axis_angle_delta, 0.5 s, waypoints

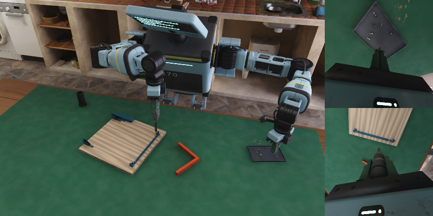R 514 -9 252, 0 -1 -100, -97 -24 0, 35. L 431 512 54, 0 0 -100, -77 64 0, 2. Base. Camera 1317 261 889, -76 -23 -60, -27 96 -1

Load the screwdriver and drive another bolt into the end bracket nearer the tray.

right position: -0.1 0.0 0.2; rotation: 0.01 0.01 -1.00 14.8; gripper: 2.5
left position: 1.3 -10.0 1.5; rotation: -0.88 0.08 0.46 17.8; gripper: 0.0
base: 0.0 0.0 0.0
